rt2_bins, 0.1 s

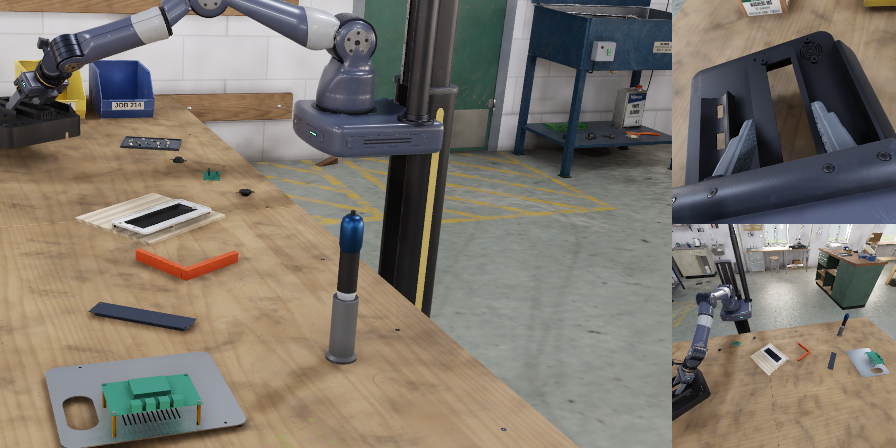R 800 -218 123, 37 -65 -67, -87 -50 0, 60. Base. Camera 1052 2095 664, -40 -85 -33, -91 40 8

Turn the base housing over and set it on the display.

0 128 128 128 128 128 128 138 128 135 128
